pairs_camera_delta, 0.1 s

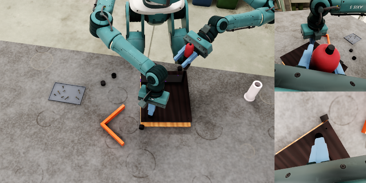R 57 82 1136, -6 67 74, -94 -30 19, 0. L 169 -118 1089, -71 70 -4, -63 -62 47, 33. Base. Camera 1830, 0 -54 -84

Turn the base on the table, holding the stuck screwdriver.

R: position x=+1 y=+1 z=+1 grip=+1 | L: position x=+1 y=+0 z=+2 rotation rx=+0.9 ry=+0.3 rz=-0.4 grip=-23 | base forward=+0 left=+0 turn_left=+0.0
